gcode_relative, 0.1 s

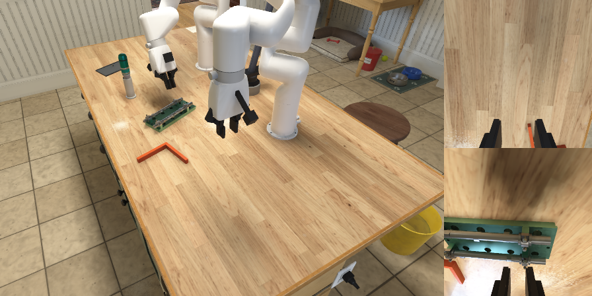R 379 -56 120, -5 45 -89, -93 -34 -12, 15. L 423 501 269, 0 0 -100, 100 7 0, 34. Camera 769 1074 771, -38 -65 -66, -87 50 0

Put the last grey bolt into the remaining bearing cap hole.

T1 G91 G1 X7.4 Y-16.7 Z10.2 A-1.9 B-2.9 C-1.0 S18.4
